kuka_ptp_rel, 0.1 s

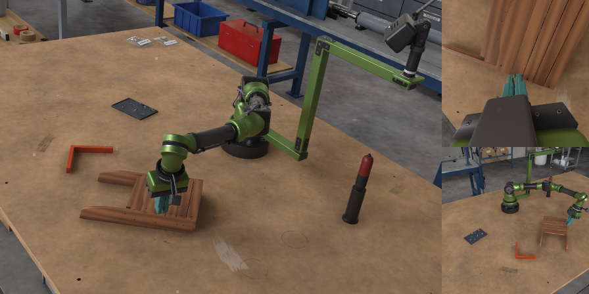R joints -53 81 -88 49 26 122 64, 499 226 841, -5 -24 -97, -97 23 0, 6. Camera 1159 1131 1696, -59 -63 -51, -77 62 11

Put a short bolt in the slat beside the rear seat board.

PTP_REL {A1 -0.14, A2 0.09, A3 0.01, A4 0.22, A5 0.14, A6 -0.17, A7 0.06}
GRIP(0.2)
